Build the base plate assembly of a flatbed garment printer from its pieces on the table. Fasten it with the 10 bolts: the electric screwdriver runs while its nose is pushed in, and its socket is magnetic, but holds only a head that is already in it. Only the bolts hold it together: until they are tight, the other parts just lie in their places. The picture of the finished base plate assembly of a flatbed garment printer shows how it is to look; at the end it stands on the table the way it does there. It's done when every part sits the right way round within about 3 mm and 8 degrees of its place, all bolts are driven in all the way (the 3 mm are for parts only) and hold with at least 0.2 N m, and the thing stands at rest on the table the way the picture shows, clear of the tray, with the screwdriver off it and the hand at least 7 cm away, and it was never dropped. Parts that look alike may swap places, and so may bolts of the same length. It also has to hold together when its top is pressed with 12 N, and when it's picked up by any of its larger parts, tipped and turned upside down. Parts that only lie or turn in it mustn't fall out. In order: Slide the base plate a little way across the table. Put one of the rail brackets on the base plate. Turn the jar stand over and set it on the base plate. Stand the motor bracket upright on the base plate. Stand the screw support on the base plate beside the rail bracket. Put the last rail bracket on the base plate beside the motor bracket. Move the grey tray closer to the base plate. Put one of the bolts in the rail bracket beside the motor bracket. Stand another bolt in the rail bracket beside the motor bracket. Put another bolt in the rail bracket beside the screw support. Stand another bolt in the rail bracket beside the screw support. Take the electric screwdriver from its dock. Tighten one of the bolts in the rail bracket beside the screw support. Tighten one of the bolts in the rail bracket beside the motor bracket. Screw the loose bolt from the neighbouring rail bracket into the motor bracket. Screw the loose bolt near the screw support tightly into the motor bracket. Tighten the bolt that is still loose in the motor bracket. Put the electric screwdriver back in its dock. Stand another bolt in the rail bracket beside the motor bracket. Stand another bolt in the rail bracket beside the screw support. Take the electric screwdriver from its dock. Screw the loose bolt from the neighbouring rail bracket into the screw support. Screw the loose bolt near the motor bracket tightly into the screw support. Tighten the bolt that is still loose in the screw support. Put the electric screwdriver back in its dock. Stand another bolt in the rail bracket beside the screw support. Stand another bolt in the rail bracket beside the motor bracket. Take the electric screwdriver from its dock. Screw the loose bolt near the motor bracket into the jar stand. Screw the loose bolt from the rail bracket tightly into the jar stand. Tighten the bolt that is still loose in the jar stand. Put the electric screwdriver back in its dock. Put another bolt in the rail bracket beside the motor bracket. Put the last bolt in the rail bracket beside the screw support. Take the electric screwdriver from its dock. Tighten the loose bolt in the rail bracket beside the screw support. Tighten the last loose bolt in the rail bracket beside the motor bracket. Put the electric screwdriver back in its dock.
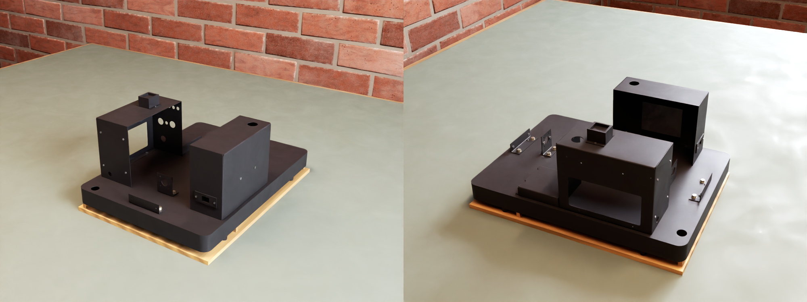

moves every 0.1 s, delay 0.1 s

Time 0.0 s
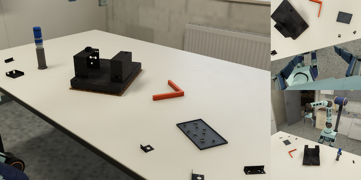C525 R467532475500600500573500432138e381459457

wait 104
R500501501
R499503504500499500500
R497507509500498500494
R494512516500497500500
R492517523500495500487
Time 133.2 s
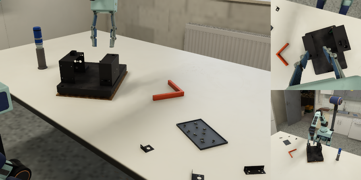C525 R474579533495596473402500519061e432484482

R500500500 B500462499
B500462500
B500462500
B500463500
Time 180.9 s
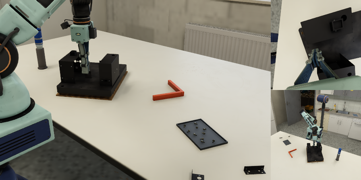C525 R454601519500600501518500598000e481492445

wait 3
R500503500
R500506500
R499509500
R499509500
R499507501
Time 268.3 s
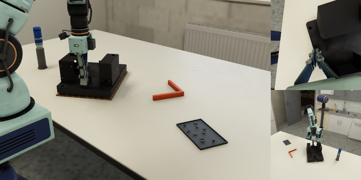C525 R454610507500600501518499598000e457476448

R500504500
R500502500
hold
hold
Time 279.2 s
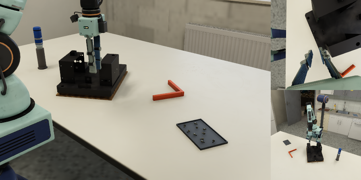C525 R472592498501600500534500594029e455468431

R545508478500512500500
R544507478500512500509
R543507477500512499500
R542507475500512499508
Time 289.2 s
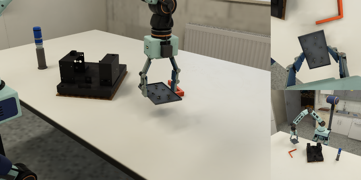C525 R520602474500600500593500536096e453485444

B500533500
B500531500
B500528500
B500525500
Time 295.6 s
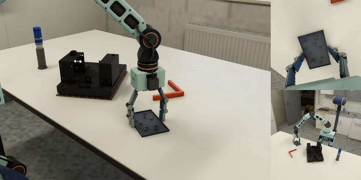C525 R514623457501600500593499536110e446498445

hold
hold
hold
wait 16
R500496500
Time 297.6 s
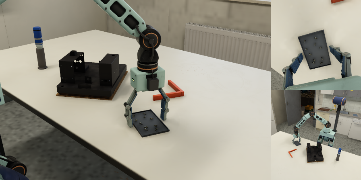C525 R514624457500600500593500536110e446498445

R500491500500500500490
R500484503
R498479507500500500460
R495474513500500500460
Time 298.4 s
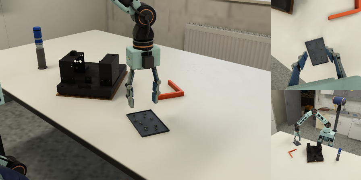C525 R509606468501600500593499536052e438488450

R496492511500500500460
R498497505500500500467
hold
hold
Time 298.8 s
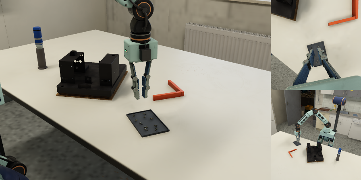C525 R509605470501600500593499536013e437486452

hold
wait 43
R500499500
R501496500500501500500
R501494500500503500500
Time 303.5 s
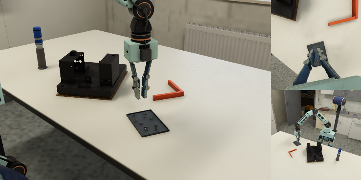C525 R509604470501600500593499536012e437486451

R503494499500509500500
R505497498500517500500
R507502497500525501500
R509507496500530501500
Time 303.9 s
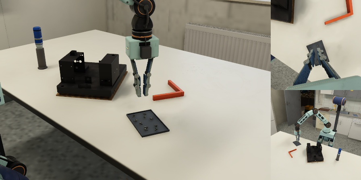C525 R510602469500600500599499517012e438487453

R510510495500534500500
R511512495500537500500
R511512495500537499500
R510513494499536500500
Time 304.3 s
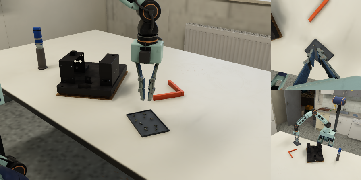C525 R515608467500600500591500459012e441491457

R510512493500536500500
R510513494500535500500
R508512494500531499500
R507510496499525499500
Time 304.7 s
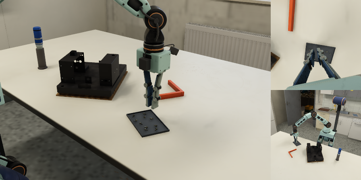C525 R519613465500600500563500422012e445497460

R504507497499517500500
R502505498500510500500
R501502499
hold
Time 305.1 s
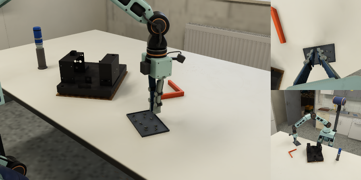C525 R521615463500600500543500410012e446499462

hold
hold
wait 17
R499501500
R498504499500499500500
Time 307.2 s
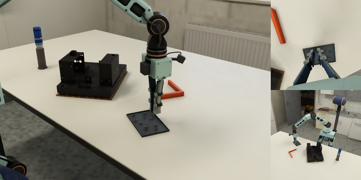C525 R521616464500600500544500410012e446499462

R496507498500498500500
R495511498500497500500
R496512498500497500500
R497511498500498500500
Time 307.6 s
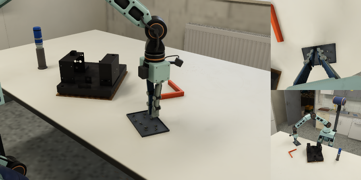C525 R519620463500600500548500412012e447499461

R499507499500499500500
R500505500
hold
hold
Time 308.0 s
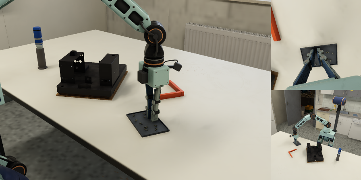C525 R519622463500600500548500412012e448500461

hold
hold
hold
R500501500500500500494
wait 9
R500500500
R500496500
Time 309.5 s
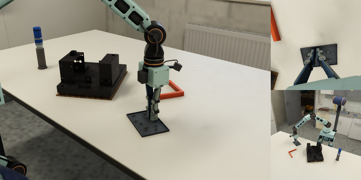C525 R519622463500600500548500412007e448500461

R500490500
R498482503500502500500
R495477508500505500500
R490474516500508500500
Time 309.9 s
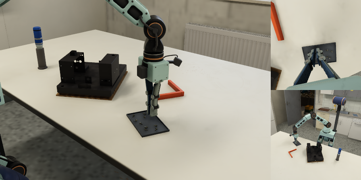C525 R517614465500600500543500410007e445496462

R486474523500512500500
R482475529500516500500
R479477533500518500500
R478477536500519501500
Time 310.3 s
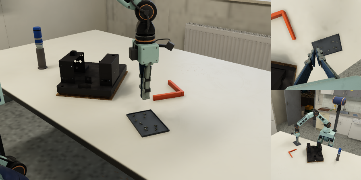C525 R509603478501600500520500402007e436487469

R479476538500520501500
R478477538500520501500
R478479536500519500500
R478478537500519500500
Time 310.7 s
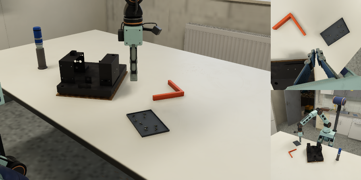C525 R500594493501600500494500400007e425480477

R477477538500520501500
R477480538500520501500
R476485537500520501500
R475489538500521500500
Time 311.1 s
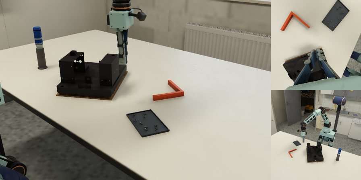C525 R490585509501600500464500407007e415475484

R474494538500520500500
R478498534500518501500
R482501529500515501500
R488503520501511500500
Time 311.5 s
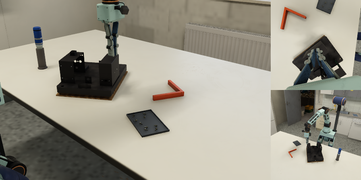C525 R480584524500600500440500420007e409475490

R493502512501506500500
R497500505
hold
R500500500500500500500
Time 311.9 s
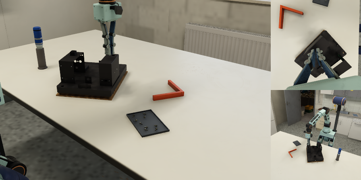C525 R478584528500600500436500424007e408475491

hold
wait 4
R500502500
R500505500
R500508501
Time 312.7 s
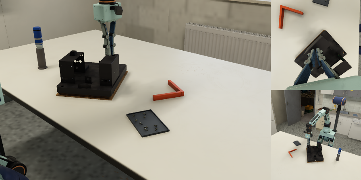C525 R478586528500600500436500424007e408475491

R500510501
R500509500
R500506500
hold
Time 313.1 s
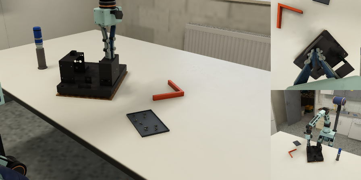C525 R478589528501600500436500424007e409476493

hold
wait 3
R499501500500500500505
hold
R500501500
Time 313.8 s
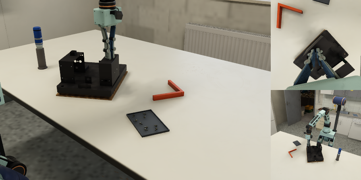C525 R478589528501600500436501424012e409476492

hold
hold
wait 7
R500499499
R499496500498501498500
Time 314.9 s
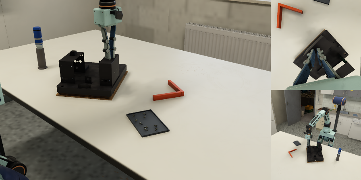C525 R478589528500600500436500424012e409476492

R499494501496501495500
R498494502493500492503
R498495502490499489503
R497496503487500485494
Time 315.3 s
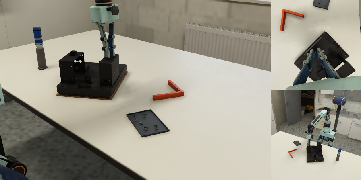C525 R477586528512599491435500424015e403475496

R496497503485500482500
R497499503484500481500
R498500502483500481500
R497501503483500481500
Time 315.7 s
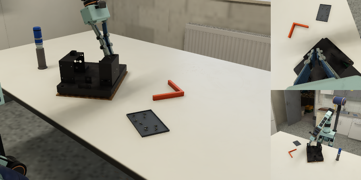C525 R476586529537587469435500424008e389478507

R496501503484500481500
R497502503484500481500
R498502503484500481503
R497502503483500481492
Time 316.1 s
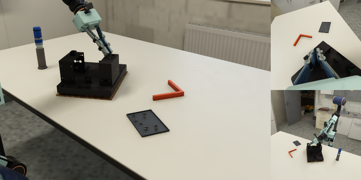C525 R475586531559564451435501424008e375491523

R496502503484500481500
R497502503486500483500
R498502502487500486500
R499501501490500489500
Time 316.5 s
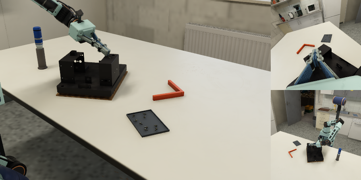C525 R473587532571535440435500424000e365510535

R499502500494500493500e495519507
R500501500497499496500
hold
hold
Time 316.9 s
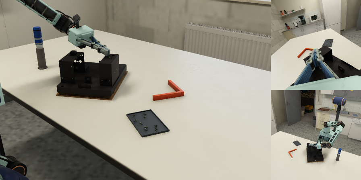C525 R473587532574526438436501423000e363515537

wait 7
R500501500
R500503499
R500505499
R501505498
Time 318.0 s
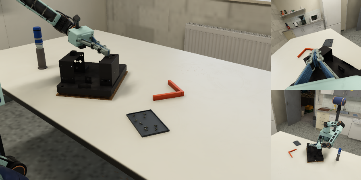C525 R473589532574527438436500423000e363516537

R502503498
R502501498
R502501499
R501501499
